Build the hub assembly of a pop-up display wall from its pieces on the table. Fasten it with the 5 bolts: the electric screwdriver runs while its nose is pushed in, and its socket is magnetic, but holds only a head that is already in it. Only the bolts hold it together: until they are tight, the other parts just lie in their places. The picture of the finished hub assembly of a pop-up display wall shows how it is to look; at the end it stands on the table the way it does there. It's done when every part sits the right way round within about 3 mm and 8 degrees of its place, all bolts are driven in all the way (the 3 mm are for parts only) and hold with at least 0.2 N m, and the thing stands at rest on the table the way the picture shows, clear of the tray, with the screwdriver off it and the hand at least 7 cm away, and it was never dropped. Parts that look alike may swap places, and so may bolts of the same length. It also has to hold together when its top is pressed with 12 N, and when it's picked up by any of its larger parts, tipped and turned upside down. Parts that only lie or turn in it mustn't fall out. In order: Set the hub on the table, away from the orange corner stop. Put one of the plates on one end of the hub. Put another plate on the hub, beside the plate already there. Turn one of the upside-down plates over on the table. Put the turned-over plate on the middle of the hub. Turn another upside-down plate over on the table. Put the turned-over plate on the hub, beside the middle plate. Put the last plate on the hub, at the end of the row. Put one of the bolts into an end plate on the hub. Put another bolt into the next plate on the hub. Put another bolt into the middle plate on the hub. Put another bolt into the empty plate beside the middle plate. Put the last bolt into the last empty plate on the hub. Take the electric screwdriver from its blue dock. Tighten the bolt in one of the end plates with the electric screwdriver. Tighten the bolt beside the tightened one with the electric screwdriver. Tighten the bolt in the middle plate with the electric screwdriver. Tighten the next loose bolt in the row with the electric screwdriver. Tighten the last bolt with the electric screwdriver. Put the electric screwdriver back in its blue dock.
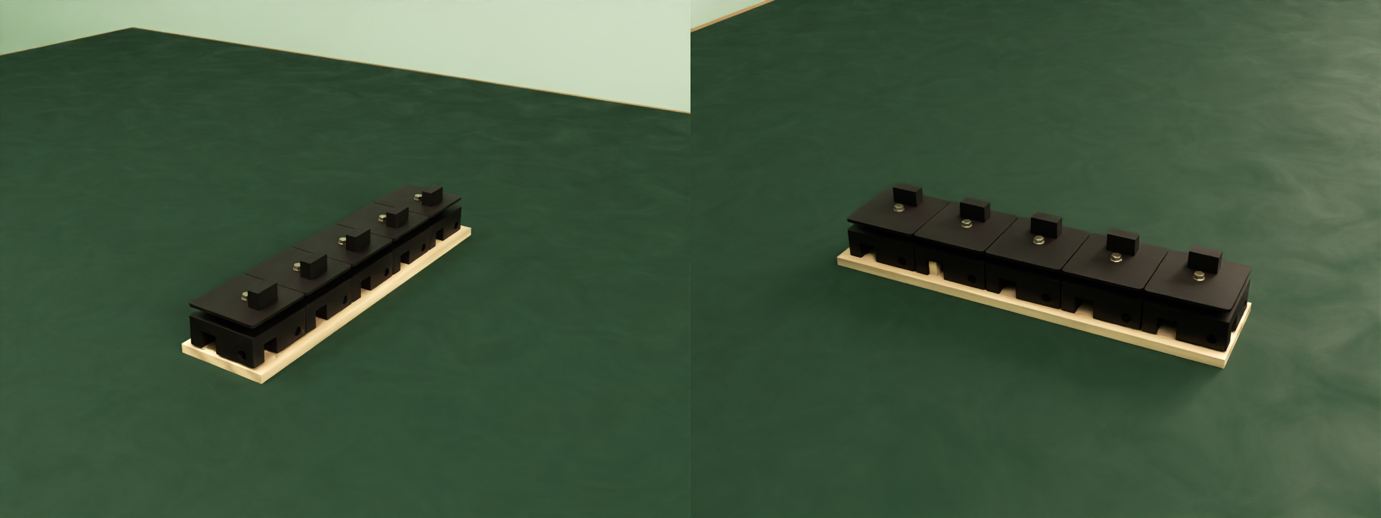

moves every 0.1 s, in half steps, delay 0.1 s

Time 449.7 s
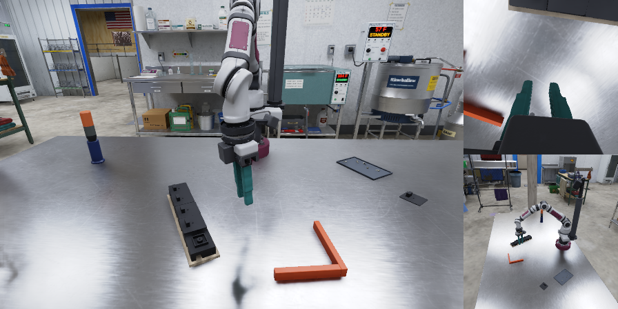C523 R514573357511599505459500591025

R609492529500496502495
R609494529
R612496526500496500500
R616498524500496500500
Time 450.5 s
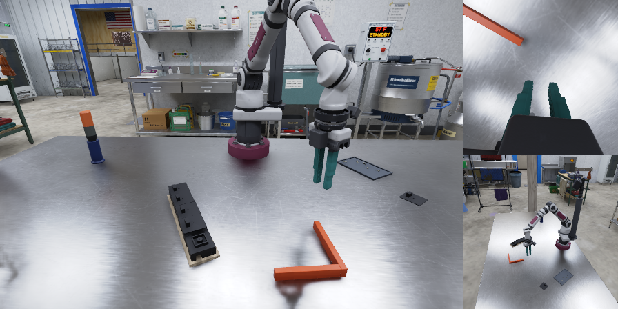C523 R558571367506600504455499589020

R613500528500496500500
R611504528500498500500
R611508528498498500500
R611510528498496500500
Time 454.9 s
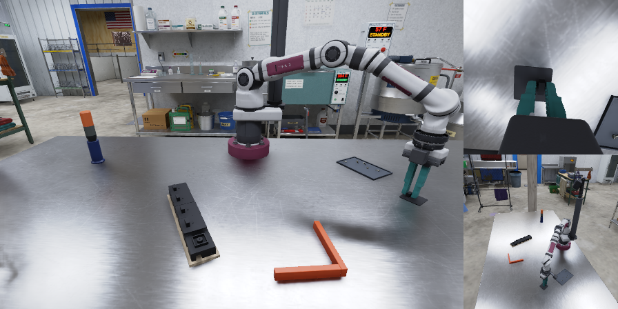C523 R626591383501600501449500586012

hold
R500500500500500500497
hold
hold
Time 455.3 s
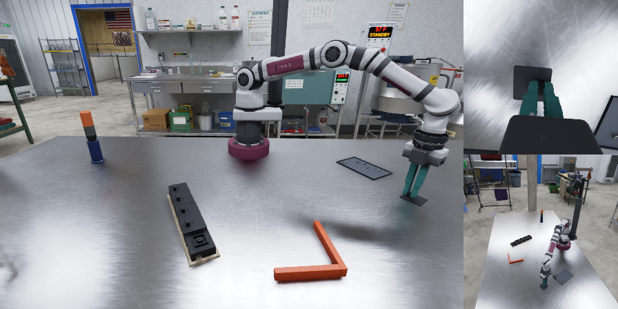C523 R626591383501600501449500586007

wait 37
R498496500
R496482499
R488466496500496500500
R461462487500488500500
R433464477500482500500
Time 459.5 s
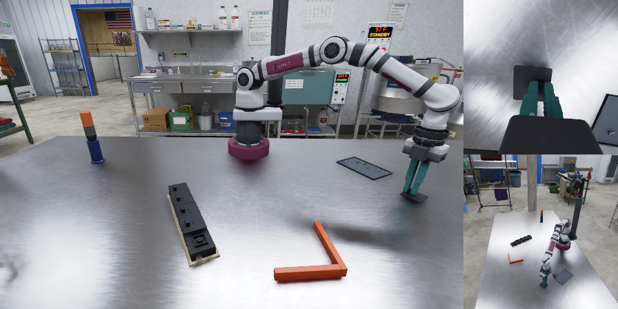C523 R624587383501600500448500585007

R410468467500476502500
R398472466500472502500
R392478465500470502500
R390480465500468502500
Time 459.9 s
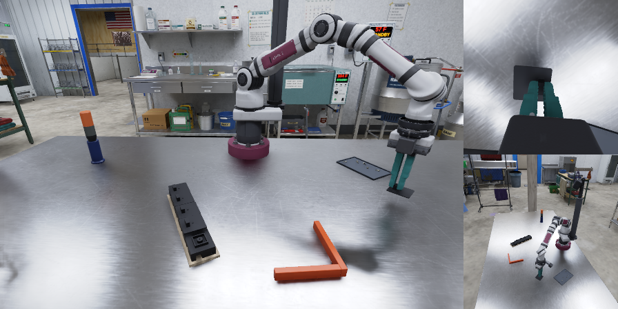C523 R607580377502600500434501575007

R388482464502468502500
R388484462501470504500
R390486463499470504500
R392486463500470502500
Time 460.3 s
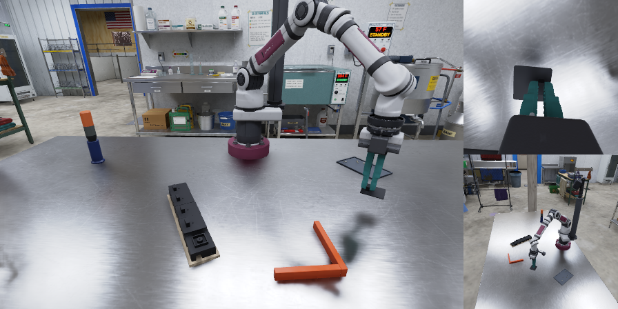C523 R583576369502600501419501558007

R392488463500470502500
R392490463499470504500
R394492463499470504500
R394494461500470502500
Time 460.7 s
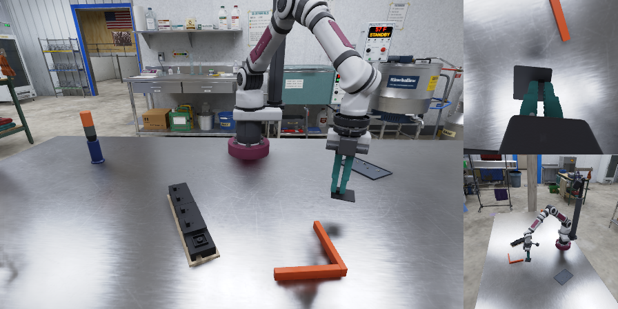C523 R558573361501600502407501536007

R394494461500468502500
R394494461500468502500
R392494461499470504500
R392496461499470504500
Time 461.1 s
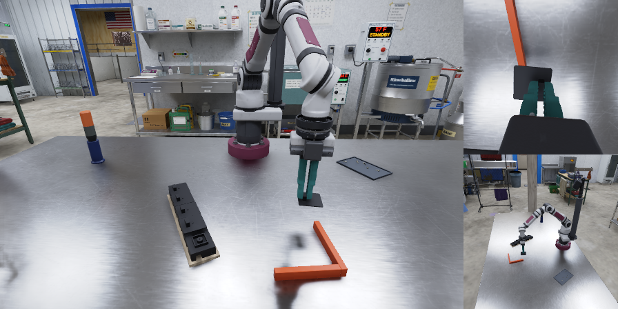C523 R536572353501600502401501514007

R390500461498470502500
R388504462498470502500
R388504462500468502500
R390502463500468502500
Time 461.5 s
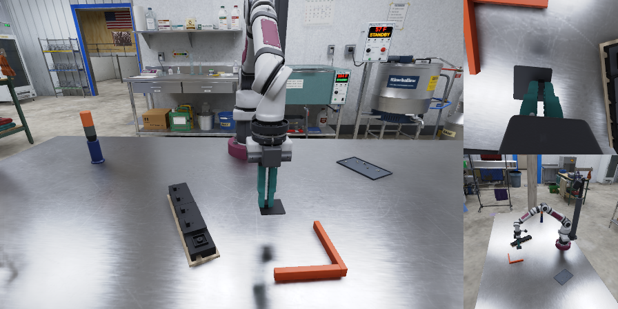C523 R516572346501600502400501495007

R392502461498470502500
R394506461498470502500
R404512464497472504500
R420518469497478504500
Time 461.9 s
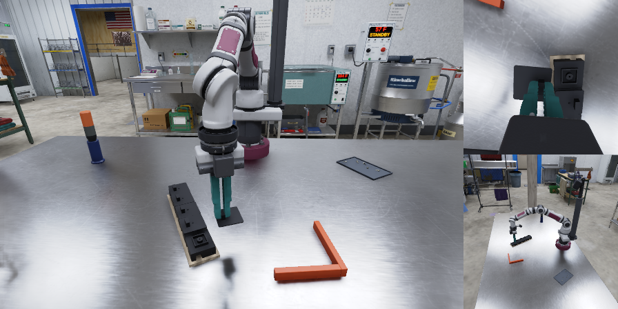C523 R491573338501600503405502470007

R450528481500488502500
R477532493500494502500
R492524497498498502500
R498512498
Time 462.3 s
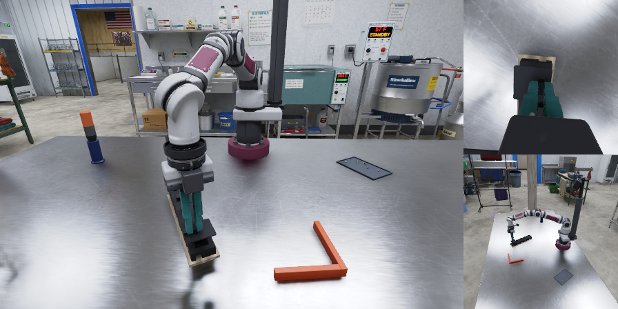C523 R482578335500600503407501462007

hold
hold
R500500500
hold
hold
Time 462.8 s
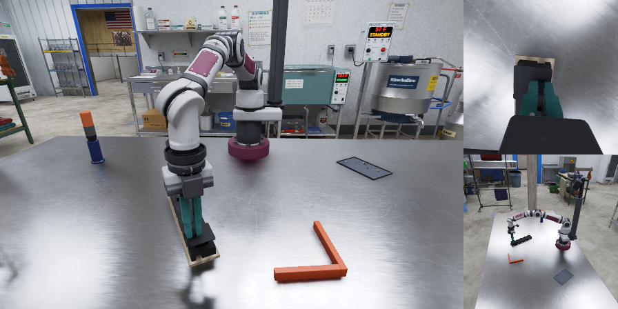C523 R482579334500600502407500462007

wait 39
R500504500
R500512498
R500514498
R500512500
R500508502
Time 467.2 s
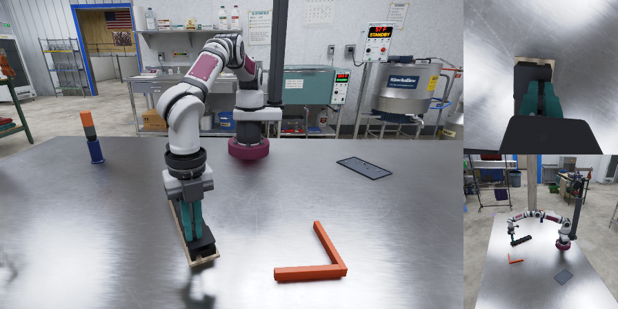C523 R482582334500600502407500462007

R500504502
R498502502
R498502502
R500502502
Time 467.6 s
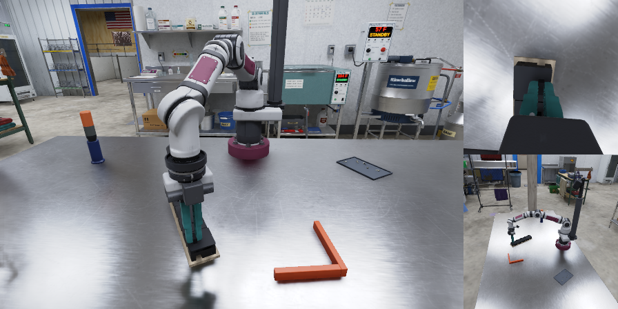C523 R482583335500600502407500462007

hold
hold
R500502500
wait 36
R500502500502500500509
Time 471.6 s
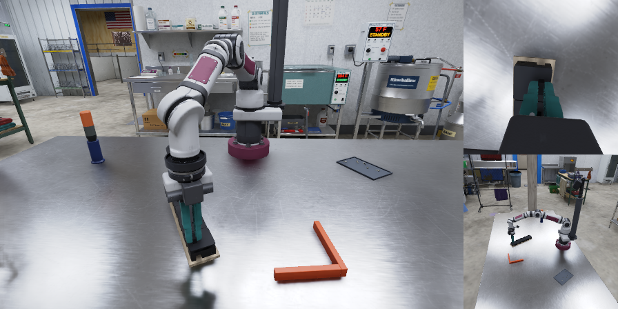C523 R482583335500600502407500462007

hold
R500502500500500500500
hold
hold
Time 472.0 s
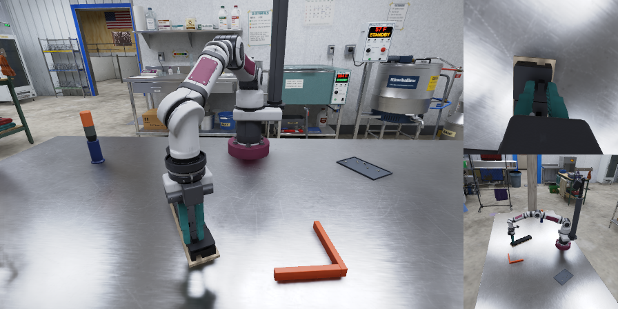C523 R482583335500600502407500462016

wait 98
R502494500
R504480503500498500500
R515468510500492500503
R541470526500480500500
